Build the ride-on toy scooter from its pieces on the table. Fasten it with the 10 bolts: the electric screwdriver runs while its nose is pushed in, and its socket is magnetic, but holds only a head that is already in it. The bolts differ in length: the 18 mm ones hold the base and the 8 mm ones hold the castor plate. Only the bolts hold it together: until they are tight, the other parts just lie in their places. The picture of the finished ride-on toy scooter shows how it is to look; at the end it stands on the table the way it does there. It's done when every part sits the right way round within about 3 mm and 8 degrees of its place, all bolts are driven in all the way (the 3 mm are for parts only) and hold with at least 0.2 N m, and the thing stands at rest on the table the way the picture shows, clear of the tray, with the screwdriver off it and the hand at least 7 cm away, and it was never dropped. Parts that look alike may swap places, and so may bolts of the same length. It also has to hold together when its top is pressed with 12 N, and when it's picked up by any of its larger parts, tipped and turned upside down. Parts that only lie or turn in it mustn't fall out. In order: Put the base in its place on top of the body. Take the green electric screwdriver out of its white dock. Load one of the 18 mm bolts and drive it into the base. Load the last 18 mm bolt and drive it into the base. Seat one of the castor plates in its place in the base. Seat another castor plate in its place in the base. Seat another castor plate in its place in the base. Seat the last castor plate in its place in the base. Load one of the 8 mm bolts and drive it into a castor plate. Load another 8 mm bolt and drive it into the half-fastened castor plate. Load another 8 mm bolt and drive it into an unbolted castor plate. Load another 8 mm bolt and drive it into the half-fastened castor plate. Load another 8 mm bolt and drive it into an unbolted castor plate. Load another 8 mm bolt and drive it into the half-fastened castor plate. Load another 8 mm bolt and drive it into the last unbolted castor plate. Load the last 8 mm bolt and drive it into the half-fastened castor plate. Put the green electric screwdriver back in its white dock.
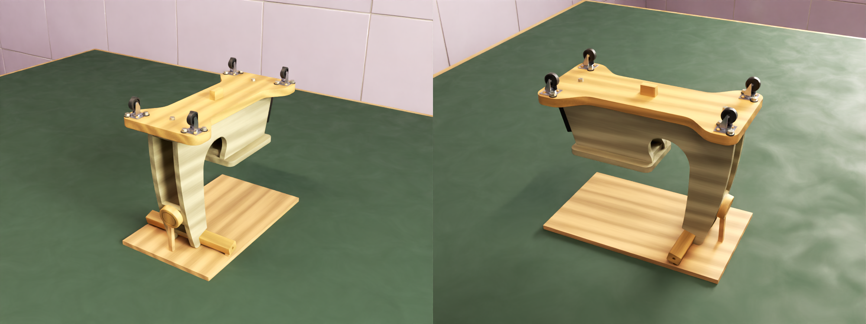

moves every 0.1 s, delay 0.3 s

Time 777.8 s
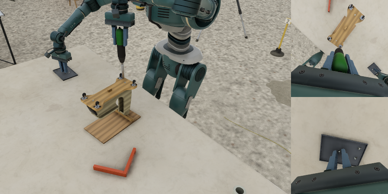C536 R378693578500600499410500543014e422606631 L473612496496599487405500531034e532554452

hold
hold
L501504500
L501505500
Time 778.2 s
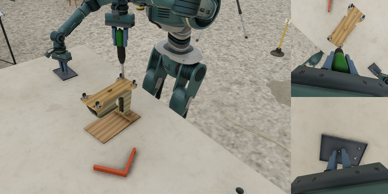C536 R379693578500600499410500543014e422606631 L473613496496599487405500531034e532555452

hold
hold
hold
L501505500
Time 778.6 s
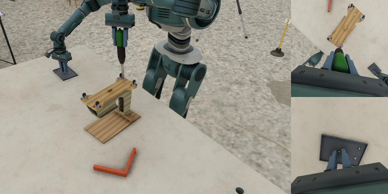C536 R379693578500600499410500543014e422606631 L473613496496599486405500531034e532555452

hold
hold
L500505500
hold
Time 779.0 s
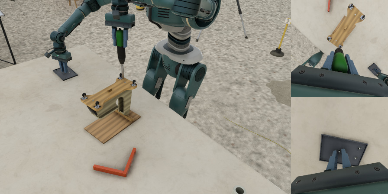C536 R379693578500600499410500543014e422606631 L473613496495599486405500531034e532555452

hold
L501505499
hold
L501505500
